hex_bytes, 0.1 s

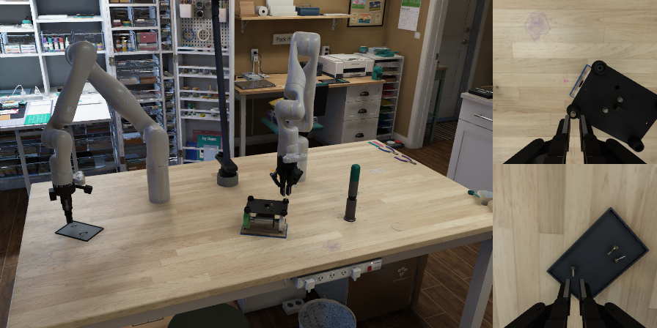R -659 838 1445, -1 100 0, 40 0 -92, 11. L 158 735 1486, 0 100 -1, -94 0 -35, 13. Camera 891, 0 39 92, 100 -1 0

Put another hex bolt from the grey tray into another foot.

80080082A8018017E4DF5800800800800800800D86
